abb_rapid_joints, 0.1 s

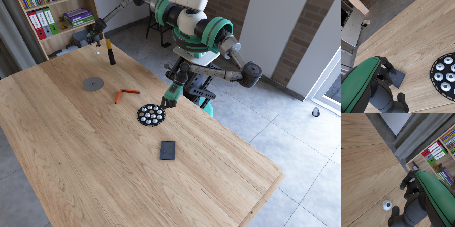R joints 32 96 -49 87 57 -50 78, 414 -675 832, 0 0 -100, 43 -90 0, 26, tips 16 18 106, 17 75 107, 6 44 74, -10 41 66, -21 39 59. L joints 54 73 -47 128 49 -79 60, 481 270 933, 0 1 -100, -99 -17 0, 27, tips 17 -18 107, 16 -76 107, 6 -44 74, -10 -41 66, -21 -39 60. Torso joints 230. Base. Camera 1023 848 1774, -46 -48 -75, -73 68 1
T_ROB_R: MoveAbsJ [31.7,95.8,-49.2,86.5,57.2,-50.2,78.3], vmax, fine, tool0;
T_ROB_R: g_MoveTo 26.3;
T_ROB_R: Set_thumb [15.8,18.3,106.5];
T_ROB_R: Set_index [16.6,75.4,107.3];
T_ROB_R: Set_middle [6.4,43.8,73.9];
T_ROB_R: Set_ring [-9.8,40.5,65.8];
T_ROB_R: Set_little [-21.4,39.4,59.1];
T_ROB_L: MoveAbsJ [54.5,73.0,-47.0,127.6,49.1,-78.7,60.2], vmax, fine, tool0;
T_ROB_L: g_MoveTo 26.6;
T_ROB_L: Set_thumb [16.6,-18.1,106.5];
T_ROB_L: Set_index [16.2,-75.7,107.4];
T_ROB_L: Set_middle [6.4,-43.6,74.1];
T_ROB_L: Set_ring [-9.9,-40.6,66.2];
T_ROB_L: Set_little [-21.1,-39.2,59.5];
Set_torso [230.4];
Set_base [0.0,0.0,0.0];

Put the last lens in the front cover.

T_ROB_R: MoveAbsJ [30.4,92.9,-50.2,84.4,54.1,-48.2,80.4], vmax, fine, tool0;
T_ROB_R: g_MoveTo 26.9;
T_ROB_R: Set_thumb [15.8,18.2,106.5];
T_ROB_R: Set_index [16.0,76.2,107.3];
T_ROB_R: Set_middle [6.5,43.8,73.6];
T_ROB_R: Set_ring [-9.8,40.7,65.7];
T_ROB_R: Set_little [-21.2,39.4,59.1];
T_ROB_L: Set_thumb [16.6,-17.9,106.5];
T_ROB_L: Set_index [15.9,-75.8,107.4];
T_ROB_L: Set_middle [6.5,-43.6,74.2];
T_ROB_L: Set_ring [-10.0,-40.6,66.3];
T_ROB_L: Set_little [-20.9,-39.1,59.4];
Set_base [0.0,0.1,0.0];
